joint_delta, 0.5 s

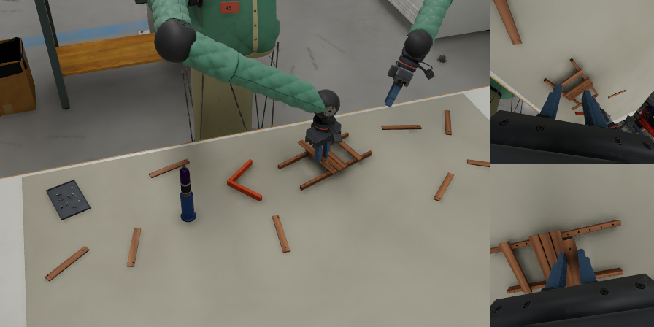R joints 104 12 -121 102 -84 59 68, 698 119 74, 5 2 -100, 30 -95 -1, 20. L joints 55 82 -58 125 97 -63 -83, 619 384 184, 21 -45 -87, 81 -42 41, 36. Torso joints 631. Base. Camera 1989 -549 1357, -70 22 -68, 29 96 1

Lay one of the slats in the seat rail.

R490494493494488496507496 L470533467488386358611500 B500500500
